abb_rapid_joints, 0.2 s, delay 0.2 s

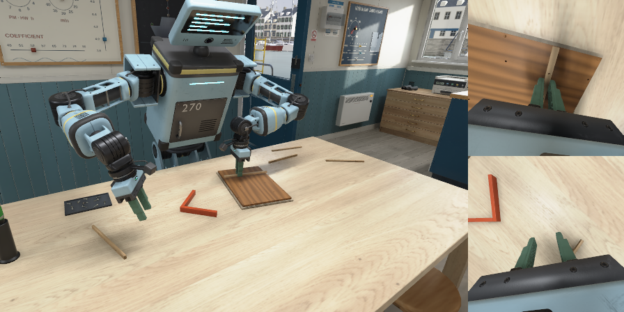R joints 95 65 -78 81 -81 72 -43, 541 -428 860, 11 30 -95, 82 -57 -8, 40. L joints 98 22 -100 115 69 -82 171, 359 42 795, 0 0 -100, -97 26 0, 10. Torso joints 420. Base. Camera 1265 -634 1321, -76 54 -37, 57 82 3
T_ROB_R: MoveAbsJ [95.0,65.2,-77.9,81.1,-81.5,72.0,-42.7], vmax, fine, tool0;
T_ROB_R: g_MoveTo 39.6;
T_ROB_L: MoveAbsJ [98.2,21.6,-100.0,115.1,68.5,-82.0,171.3], vmax, fine, tool0;
T_ROB_L: g_MoveTo 9.9;
Set_torso [420.3];
Set_base [0.0,0.0,0.0];

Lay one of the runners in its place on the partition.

T_ROB_R: MoveAbsJ [96.6,62.4,-80.4,71.5,-85.5,75.5,-32.2], vmax, fine, tool0;
T_ROB_L: MoveAbsJ [98.0,21.6,-100.2,114.9,68.4,-81.9,171.3], vmax, fine, tool0;
T_ROB_L: g_MoveTo 0.0;
Set_torso [421.4];
Set_base [-0.2,0.0,0.0];
